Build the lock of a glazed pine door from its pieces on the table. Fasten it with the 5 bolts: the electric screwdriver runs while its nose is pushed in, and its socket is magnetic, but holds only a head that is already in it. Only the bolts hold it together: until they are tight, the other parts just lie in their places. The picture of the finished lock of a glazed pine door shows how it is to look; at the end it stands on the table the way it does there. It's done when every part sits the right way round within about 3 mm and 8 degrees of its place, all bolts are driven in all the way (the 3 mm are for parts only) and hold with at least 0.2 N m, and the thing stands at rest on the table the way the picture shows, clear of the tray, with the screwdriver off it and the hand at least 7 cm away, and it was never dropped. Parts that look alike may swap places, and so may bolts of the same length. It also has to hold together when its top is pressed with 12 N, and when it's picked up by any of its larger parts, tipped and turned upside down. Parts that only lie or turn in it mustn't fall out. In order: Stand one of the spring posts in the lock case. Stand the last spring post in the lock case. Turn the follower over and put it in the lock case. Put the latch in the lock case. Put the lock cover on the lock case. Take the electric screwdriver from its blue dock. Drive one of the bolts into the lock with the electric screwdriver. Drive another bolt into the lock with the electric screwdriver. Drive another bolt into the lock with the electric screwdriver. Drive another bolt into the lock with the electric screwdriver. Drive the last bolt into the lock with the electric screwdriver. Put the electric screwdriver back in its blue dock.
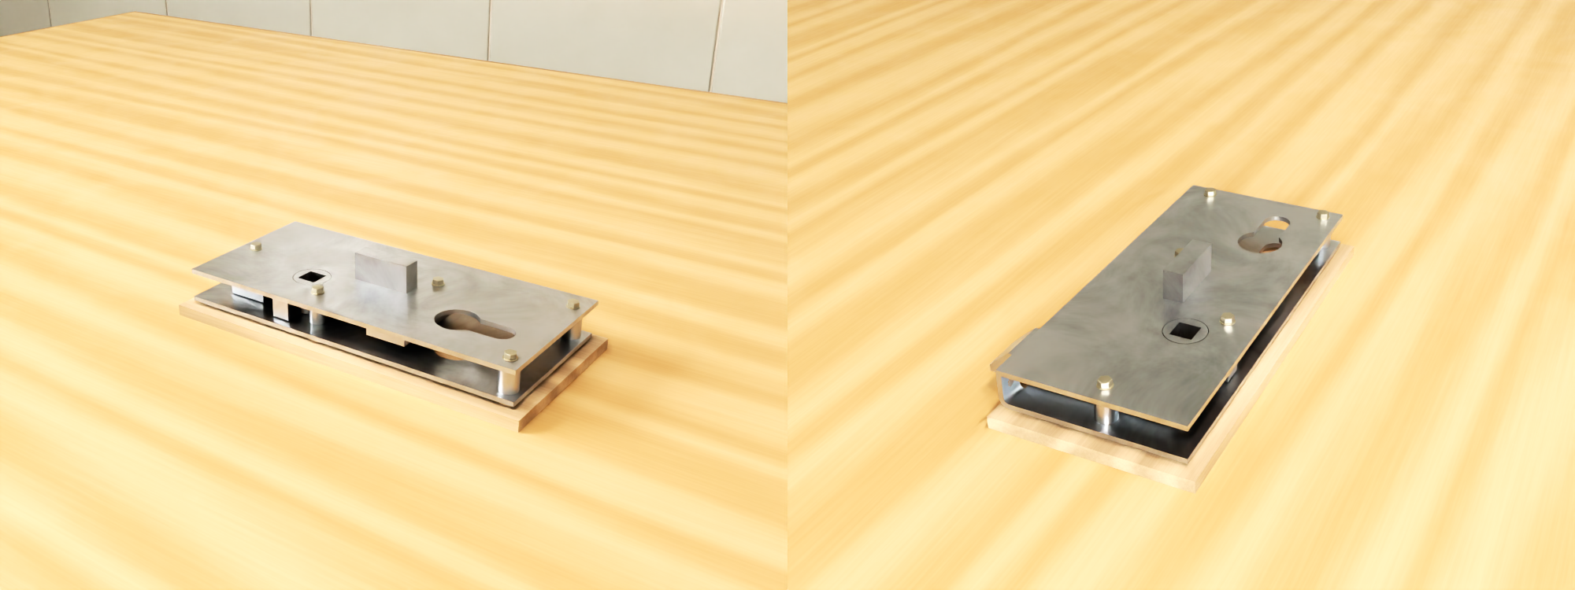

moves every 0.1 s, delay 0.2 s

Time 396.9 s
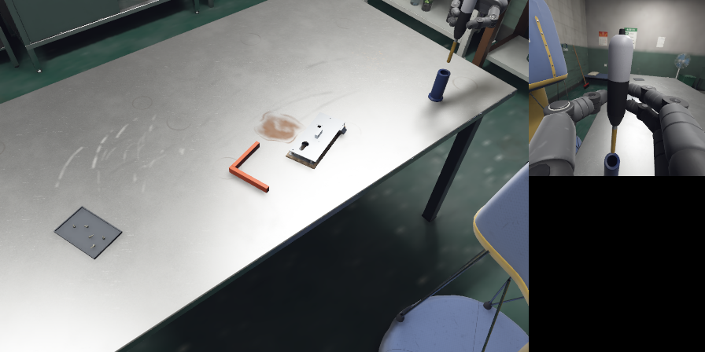C549 R642677556429504430430499571027t500475676i515524677m485524677e795659537

B496518500
R498497497 B495524500
B494531500
B493537500
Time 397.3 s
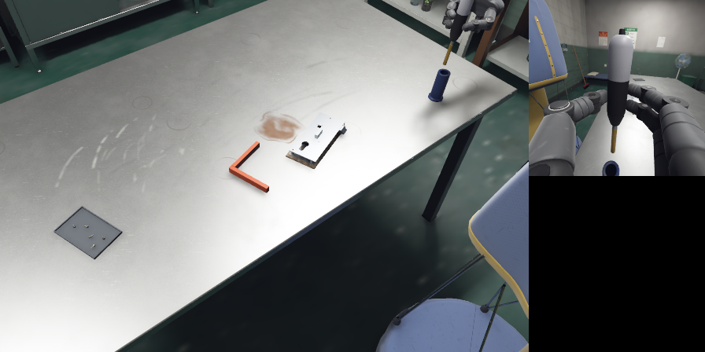C549 R637677552429504430430499571027t500475676i515524677m485524677e791659534

B492542500
B491547500
B490552500
B489557500
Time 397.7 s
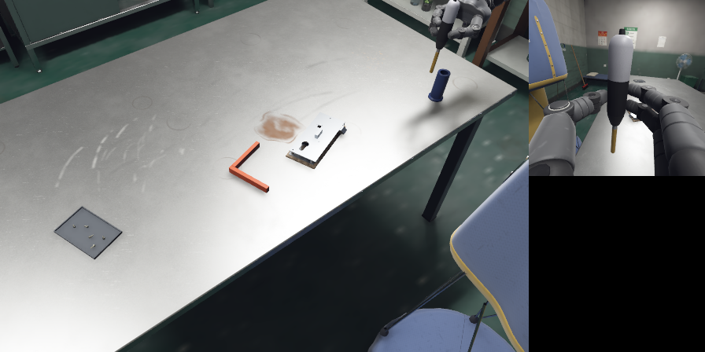C549 R623677542429504430430500571027t500475676i515524677m485524677e779660524

B488560500
B487563500
B487566500
B486570500
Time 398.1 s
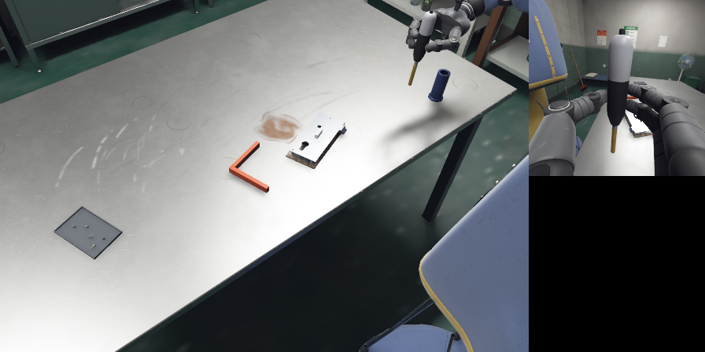C549 R604677526429504430430500571027t500475676i515524677m485524677e760660509

B486571500
B486572500
B486573500
B485572500
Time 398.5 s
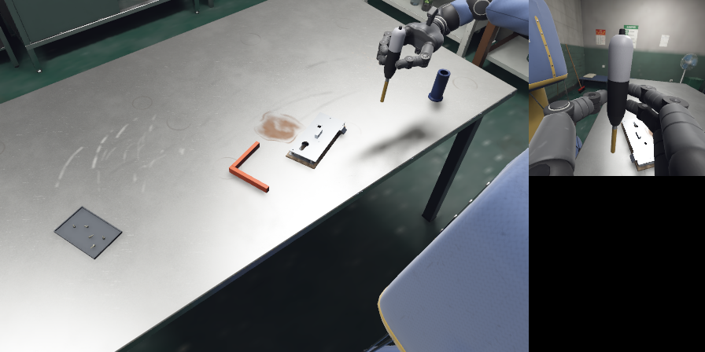C549 R580677507429504430430499571027t500475676i515524677m485524677e737660490

B485572499
B486570500
B487570500
B487567500
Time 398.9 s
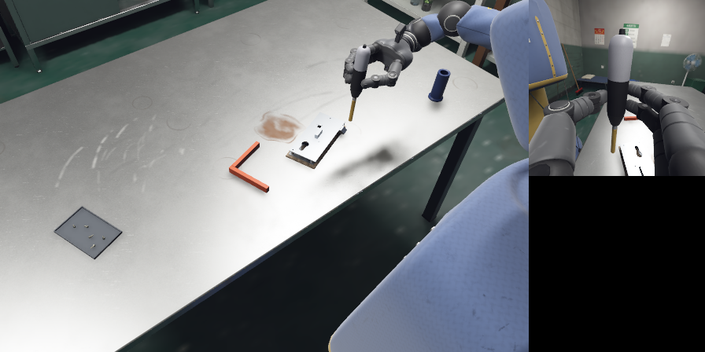C549 R558677489429504430430499571027t500475676i515524677m485524677e712659470

B487564500
B488561500
B489556500
B490552500
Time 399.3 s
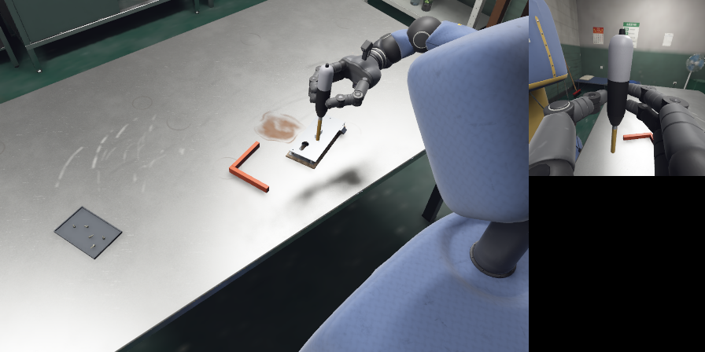C549 R532677469429504430430500571027t500475676i515524677m485524677e688659452

B490548500
B491543500
B493537500
B494531500
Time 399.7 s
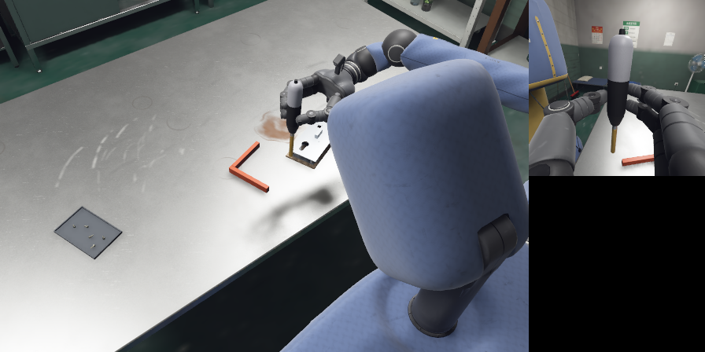C549 R515677455429504430430500571027t500475676i515524677m485524677e670659437

B495525500
B496519500
B498513500
B499506500
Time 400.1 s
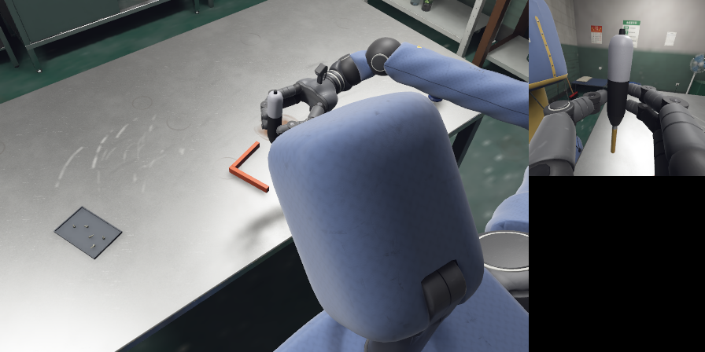C549 R505677447429504430430499571027t500475676i515524677m485524677e659659428

hold
hold
hold
hold
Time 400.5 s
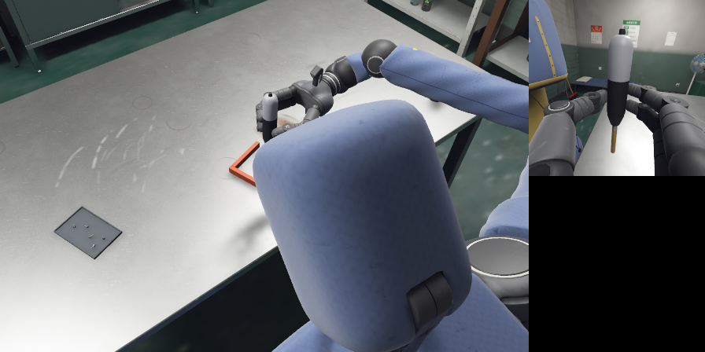C549 R503677446429504430430499571027t500475676i515524677m485524677e656659426

hold
hold
hold
hold
hold
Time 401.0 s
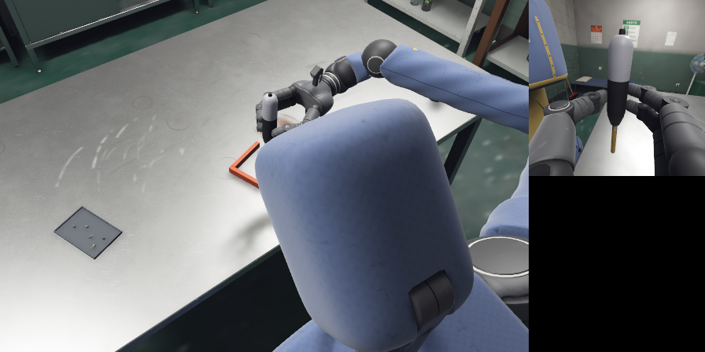C549 R503677446429504430430499571027t500475676i515524677m485524677e656659426

hold
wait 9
R497499497501500500500
R491503492504499501500
R484507487506499503500
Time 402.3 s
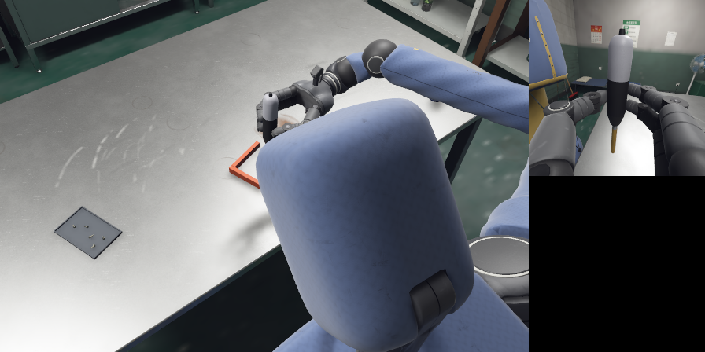C549 R503677446429504430430499571027t500475676i515524677m485524677e656659426

R477511483509499504500
R472515480511498504500
R468516477513498505500
R466518476514498505500e480503513
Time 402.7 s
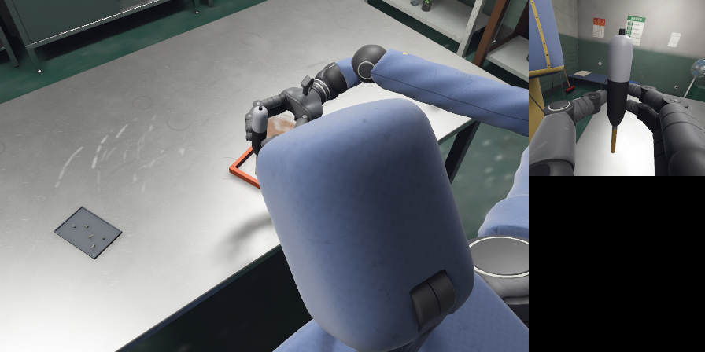C549 R495682440430508429429489569027t500475676i515524677m485524677e653661429

R465519474514497506500
R464518474514497506500
R463519474514497506500e475504514
R464518474515496505500
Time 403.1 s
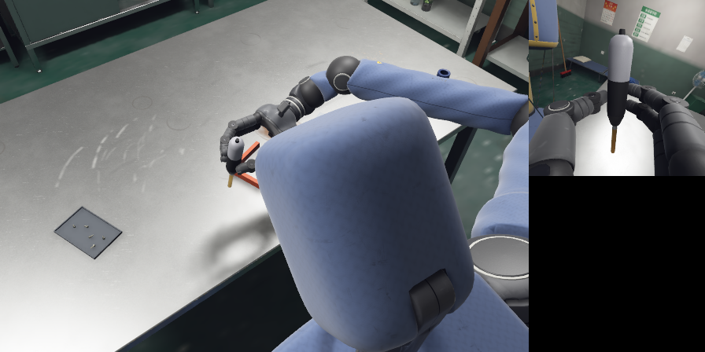C549 R481690430432516429428469562027t500475676i515524677m485524677e644663434

R464518474515496505500
R464518474514496506500
R464518474514496506500
R464518473514496506500e467504513
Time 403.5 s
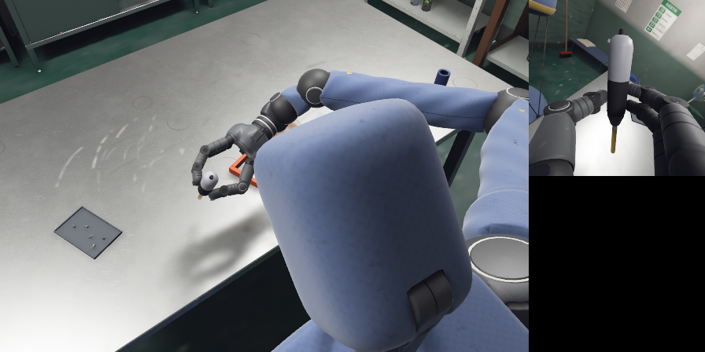C549 R467698421434524429428453551027t500475676i515524677m485524677e632665440

R464518474514495505500i500478492
R465518474514495505500
R464518474514495506500
R465518474513494506500e461504510
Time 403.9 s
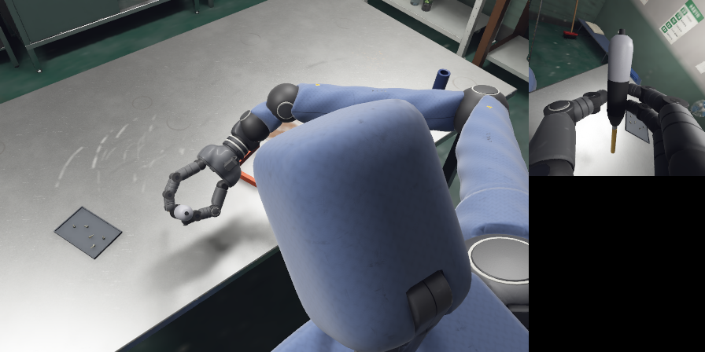C549 R450709408437533430430436532027t500475676i515524677m485524677e617667446

R465518475513494505500
R466517475512494505500
R470515477511494504500
R474513481510495504500e468499505
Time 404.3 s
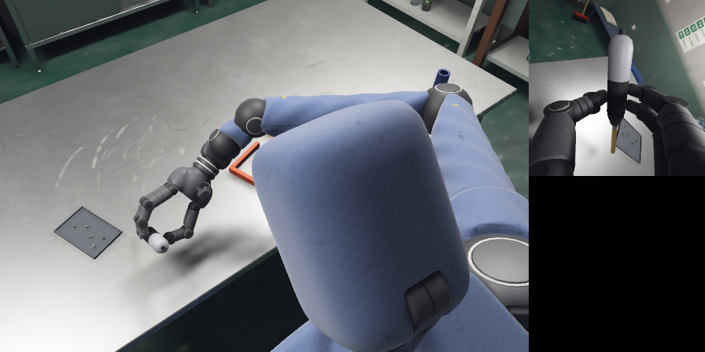C549 R435718398441541431434426513027t500475676i515524677m485524677e599669450

R478511484509496504500
R482510486507497503500
R489510491504498501500
R495509495502499500500
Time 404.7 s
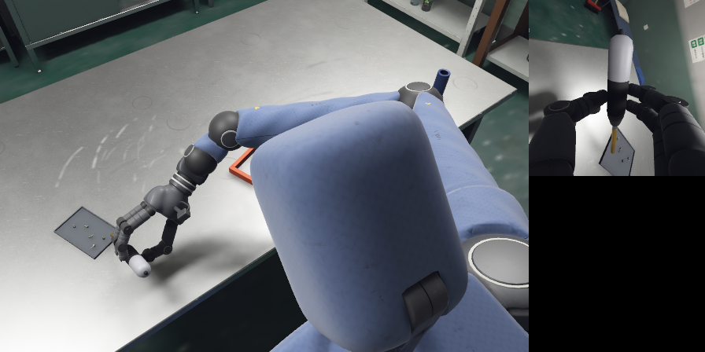C549 R425723391443546432438422499026t500475676i515524677m485524677e585670452

R498505498m500476490
hold
hold
Rm500476491
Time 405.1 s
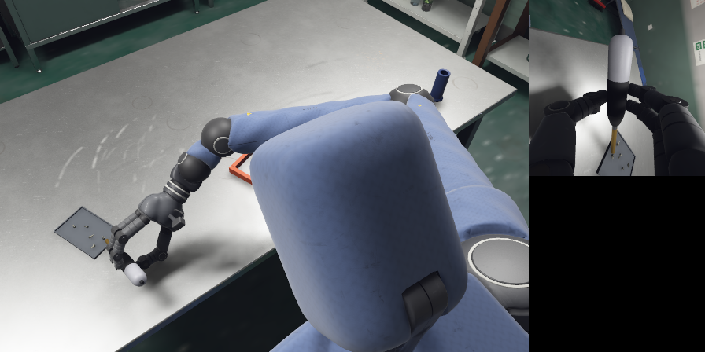C549 R422728388444548433439421494026t500475676i515524677m485524677e580671452

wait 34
Rt500529487
hold
hold
hold
hold
hold
hold
hold
hold
hold
hold
hold
hold
hold
hold
R498499499500501500500
R494501499500504501500
R490503498499506501500
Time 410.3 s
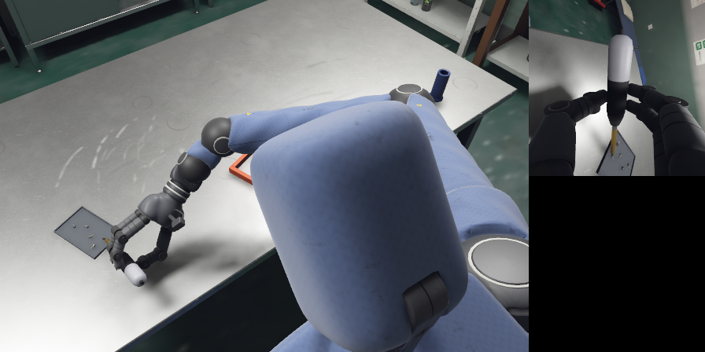C549 R422728388444548433439421494026t500475676i515524677m485524677e580671452

R489504498499507500500
R491503499500505500500
R494502501
R497500501500501500500
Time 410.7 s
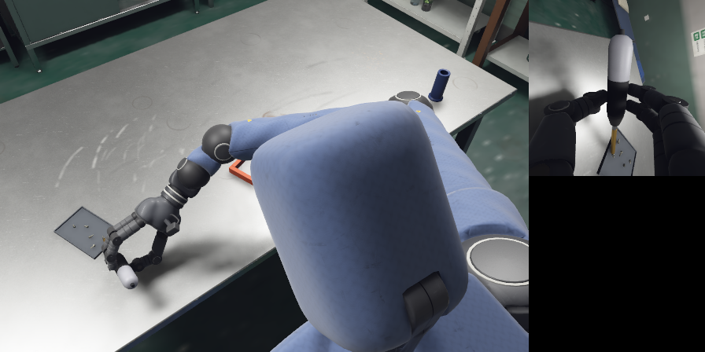C549 R418729388439547437439421499026t500475676i515524677m485524677e580675451

R499499500
hold
hold
R499499499
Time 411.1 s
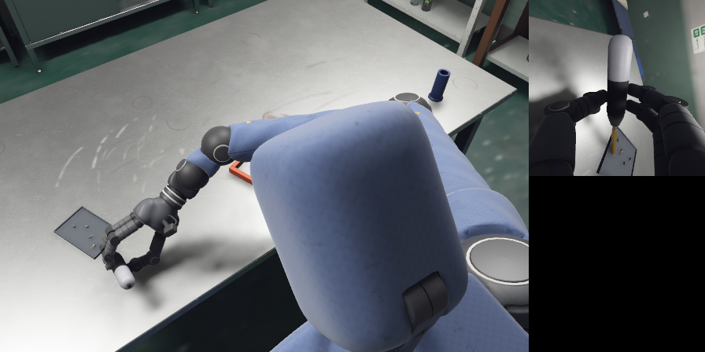C549 R416730389437547438439421501026t500475676i515524677m485524677e580676450

hold
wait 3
R499498500
R498498502
R496498504m500477491
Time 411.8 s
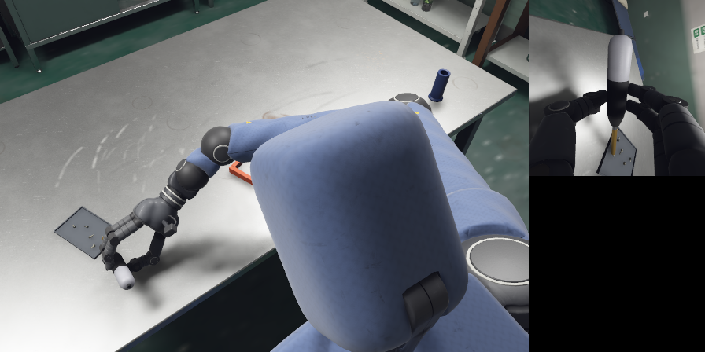C549 R416730389437547438439421501026t500475676i515524677m485524677e580676450

R495499506e495496501
R493498507
R492498509
R490499511
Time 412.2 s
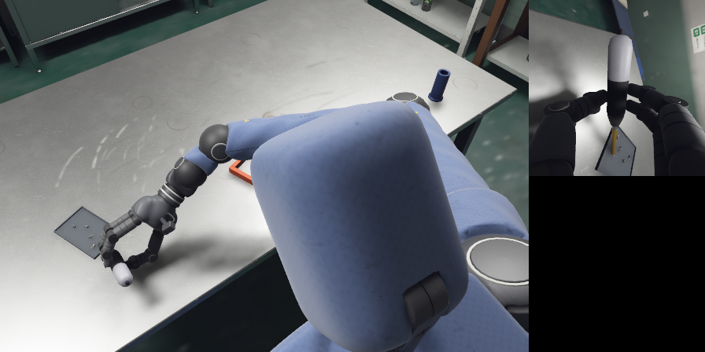C549 R415730391437547438439421501026t500475676i515524677m485524677e578676450

R489498513
R489498513
R489498513
R489498514
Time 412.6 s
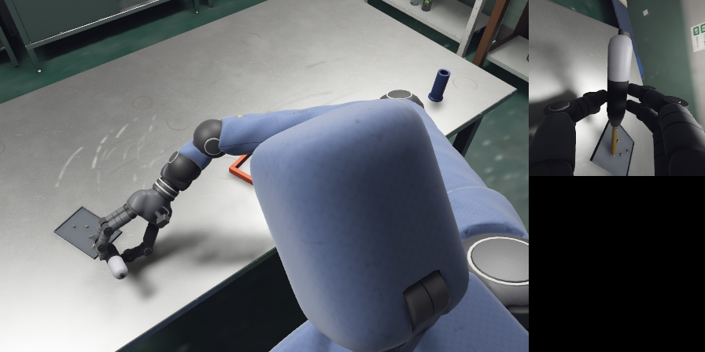C549 R411730396437547438439421501026t500475676i515524677m485524677e575675451

R489498514e488494502
R489498513
R490499512
R491498511
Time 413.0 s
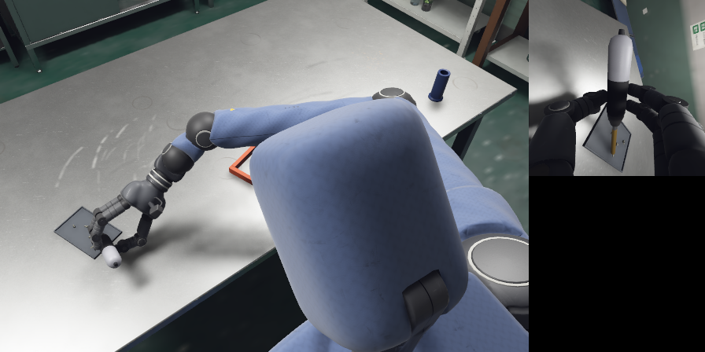C549 R406730402437547438439421501026t500475676i515524677m485524677e570673451

R492498510
R493498508
R494499506
R497499506500498500500
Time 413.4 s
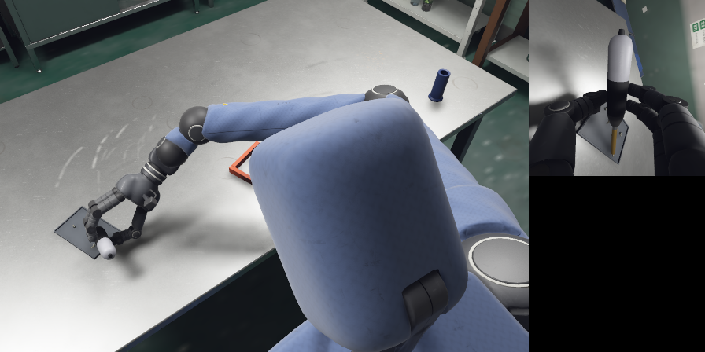C549 R402730408437547438439421501026t500475676i515524677m485524677e566672452

R503499508500493500500
R503498508500492499500
R498498506500496499500
R494498504
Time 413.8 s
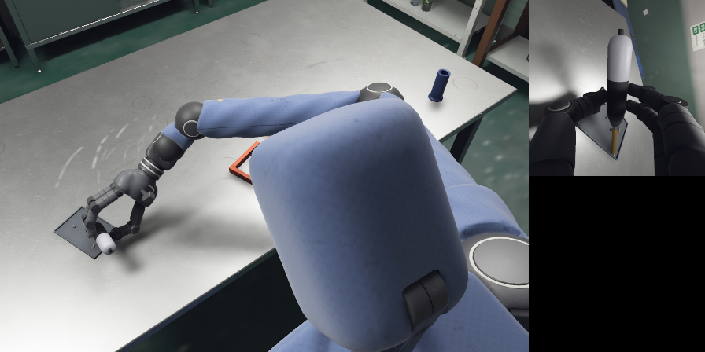C549 R401730410439547436439420499026t500475676i515524677m485524677e563669452

R494499503
R496499502
R498500500
R499500500
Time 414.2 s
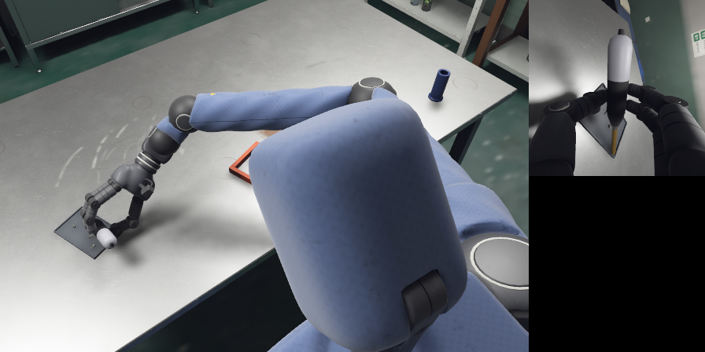C549 R400730413443547433439421496026t500475676i515524677m485524677e558667452

hold
R499499501502499497500
R498498500505497493500
R497497500507495491500
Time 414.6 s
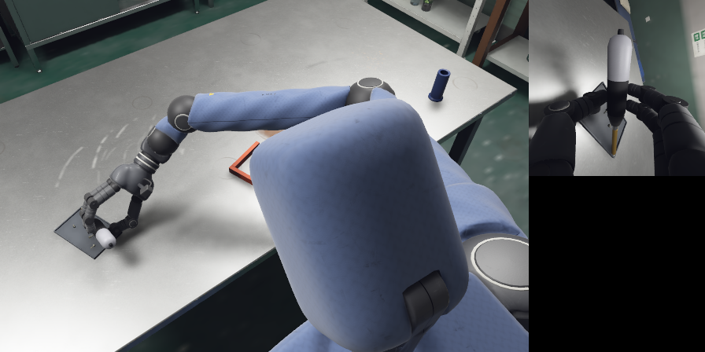C549 R399730413443547433439421495026t500475676i515524677m485524677e558667452

R498497500508494490500e469463503
R498497501508494489500
R498497500508495488500
R498497500509495489500
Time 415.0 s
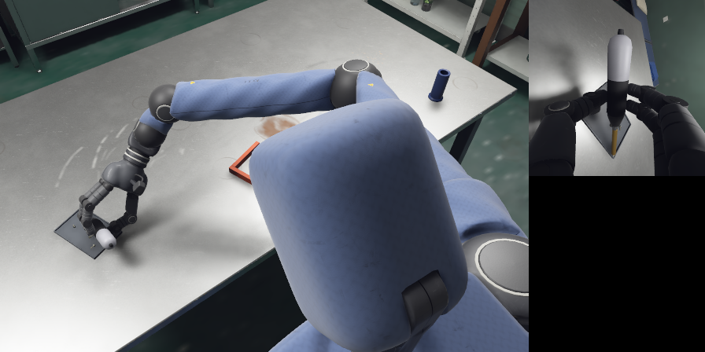C549 R399730414455561435431430483026t500475676i515524677m485524677e549656453

R498497501509494489500
R498497500509494489500
R497497500509494489500
R498497499509494489500
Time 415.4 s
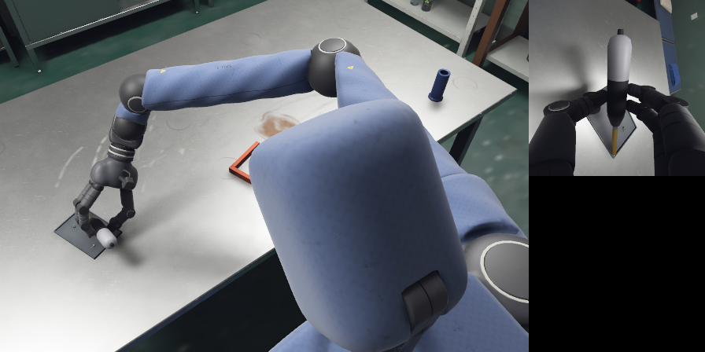C549 R399730414470574439423444469026t500475676i515524677m485524677e535642452

R498497499508495489500
R498497499509495489500
R498498500509494489500
R497498500509494489500e453471475
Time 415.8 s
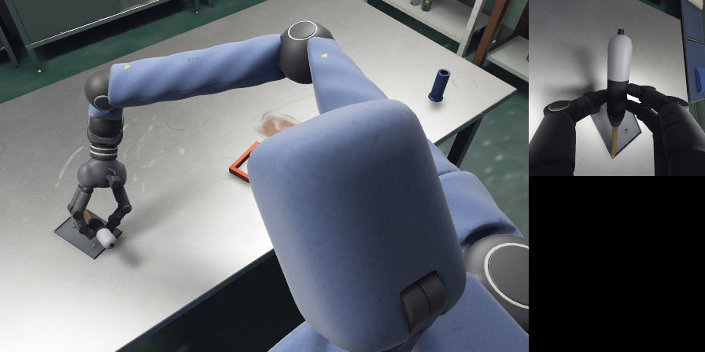C549 R399730413484583446420457458026t500475676i515524677m485524677e520630448

R497498499509494489500
R497497499509494489500e453474470
R498497499509494489500e452471466
R498498499509494489500e452472462
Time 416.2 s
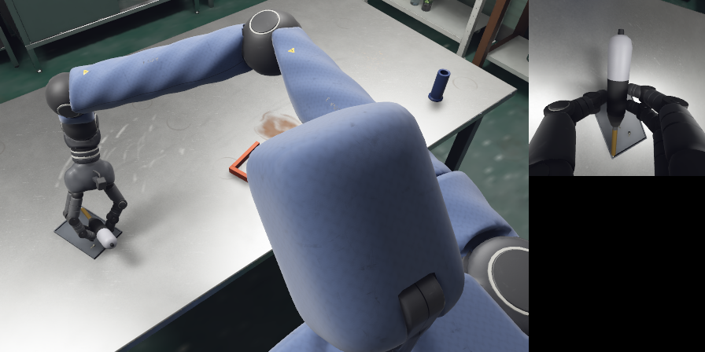C549 R399730413502590456419476447026t500475676i515524677m485524677e503618439

R498498500509494489500
R498496499507496491500
R499494499504498496500
R503494497
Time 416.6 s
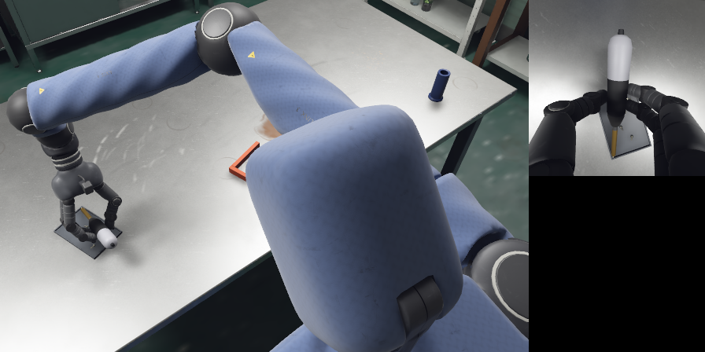C549 R399730413519593467421494438026t500475676i515524677m485524677e485608425

R507493493
R507493490
R507493489
R505495491
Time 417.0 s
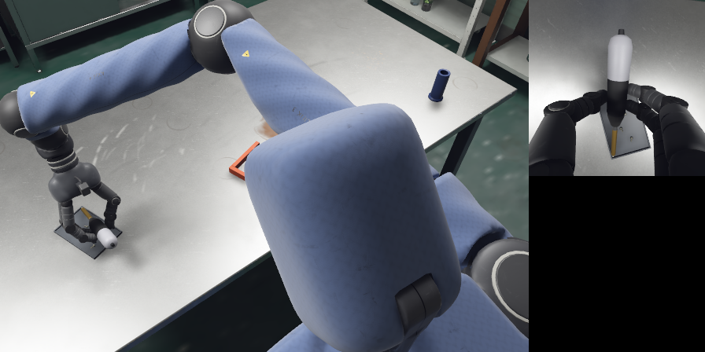C549 R400728412523593471422499437026t500475676i515524677m485524677e483605422

hold
R500498499
hold
hold
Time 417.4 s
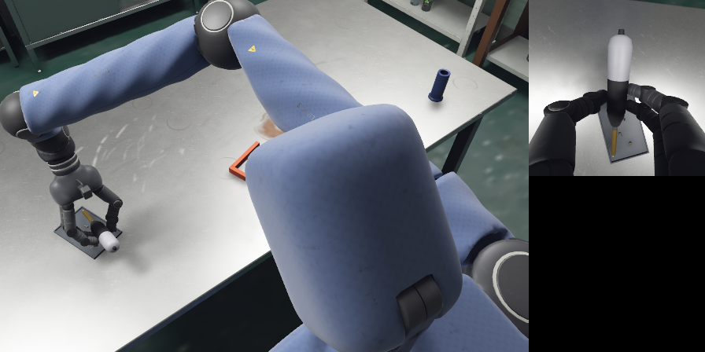C549 R401727409523593471422499437026t500475676i515524677m485524677e485604424

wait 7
Rm500477492
hold
hold
hold
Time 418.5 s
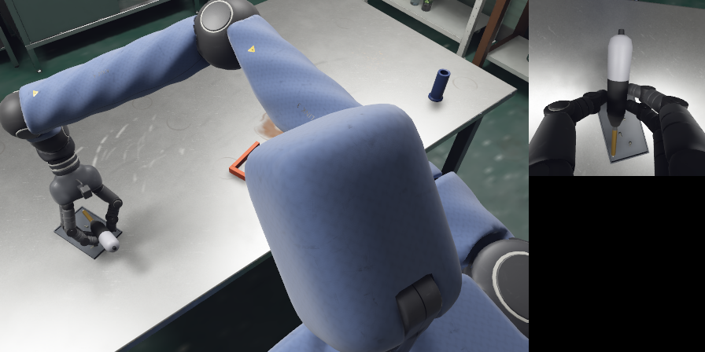C549 R401727409523593471422499437026t500475676i515524677m485524677e485604424

hold
hold
hold
hold
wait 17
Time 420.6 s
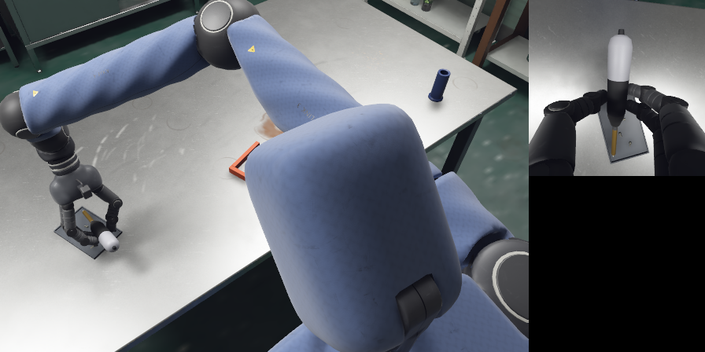C549 R401727409523593471422499437026t500475676i515524677m485524677e485604424

hold
hold
hold
hold
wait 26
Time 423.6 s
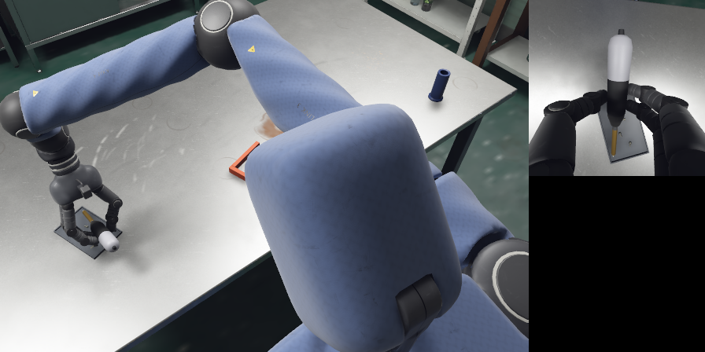C549 R401727409523593471422499437026t500475676i515524677m485524677e485604424

hold
hold
hold
hold
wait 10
